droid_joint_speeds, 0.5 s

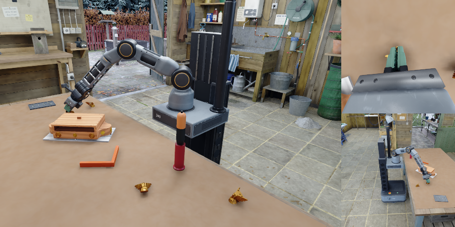R joints 47 58 79 105 -10 -101, 494 -501 42, 33 -58 -74, -83 -56 7, 4. Torso joints 458. Base. Camera 922 816 549, -64 -66 -39, -73 69 3

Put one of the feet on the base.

[-0.04, -0.16, 0.07, 0.21, 0.05, -0.46, 1.00, 0.000, 0.000, 0.000, 0.000]
